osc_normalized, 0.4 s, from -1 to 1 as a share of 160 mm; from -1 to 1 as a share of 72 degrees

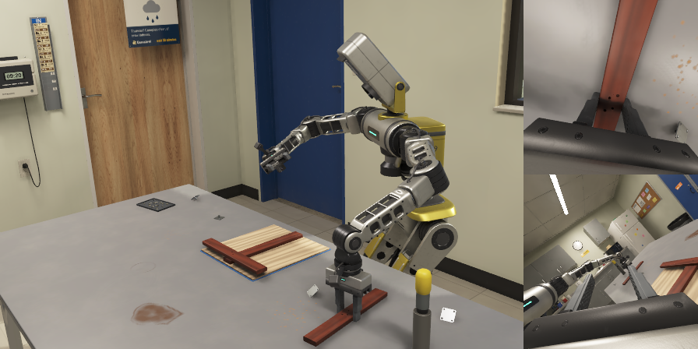R 440 -69 1007, 0 98 20, 86 10 -49, 60. L 383 603 774, 0 0 -100, 61 -79 0, 40. Base. Camera 739 1806 1529, -12 -95 -29, -99 14 -5

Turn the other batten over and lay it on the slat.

[-0.038, 0.015, 0.024, -0.055, 0.148, 0.019, -0.16, 0.001, -0.014, 0.131, 0.000, 0.000, 0.000, 0.46, 0.000, 0.000, 0.000]
